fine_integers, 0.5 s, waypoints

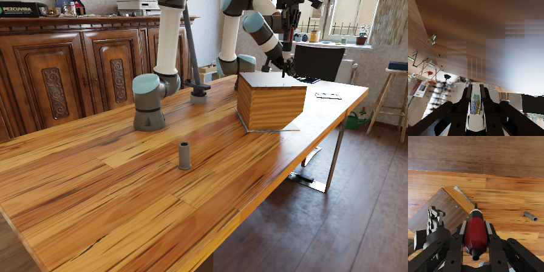R 573 -159 415, 1 0 -100, 6 -100 0, 30. L 526 10 253, 42 55 -73, -87 46 -16, 13. Camera 989 -1129 489, -58 69 -43, 76 64 1
57261,-15913,41500,31372,945,114,3030,52620,1017,25299,-13101,20192,3198,1321

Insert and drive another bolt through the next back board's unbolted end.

55152,-7861,39535,31419,958,111,1996,52759,13008,25288,-15393,20288,651,1321
